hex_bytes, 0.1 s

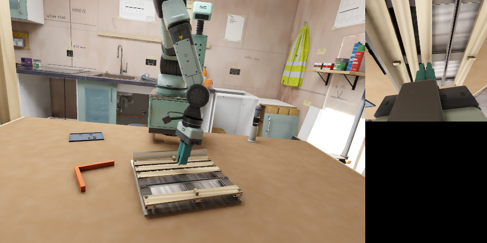R 33 321 655, -13 99 -7, 46 0 -89, 6. Camera 1160, 3 27 96, 99 -11 0

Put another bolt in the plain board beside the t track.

91B83C7CD80B77A83CFFC
